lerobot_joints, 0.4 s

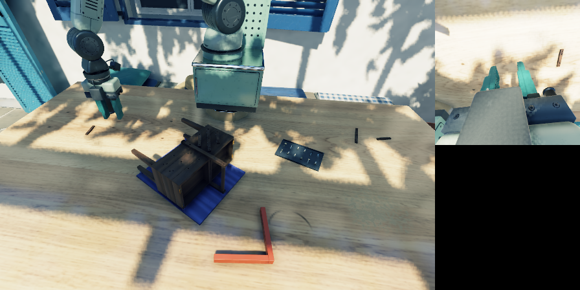R joints 55 43 6 114 -11 24 -46, 278 -366 116, 0 0 -100, 11 -99 0, 36. Camera 816 61 502, -74 -9 -66, -14 99 1
{"j1.pos": 55.2, "j2.pos": 43.0, "j3.pos": 6.3, "j4.pos": 114.3, "j5.pos": -11.2, "j6.pos": 23.6, "j7.pos": -46.5, "grip.pos": 38}

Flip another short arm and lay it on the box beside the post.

{"j1.pos": 64.3, "j2.pos": 51.8, "j3.pos": 7.4, "j4.pos": 100.1, "j5.pos": -12.1, "j6.pos": 28.8, "j7.pos": -54.1, "grip.pos": 43}
